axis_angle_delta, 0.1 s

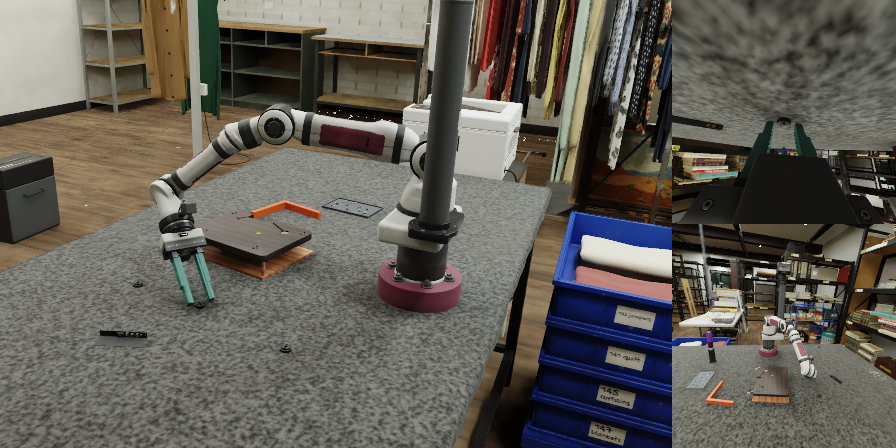R 360 256 19, -62 45 -64, -59 -81 1, 30. Camera -286 1144 587, 36 -86 -36, -92 -40 4

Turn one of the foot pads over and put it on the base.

position: 0.0 0.0 -0.5; rotation: 0.25 -0.97 0.00 0.5
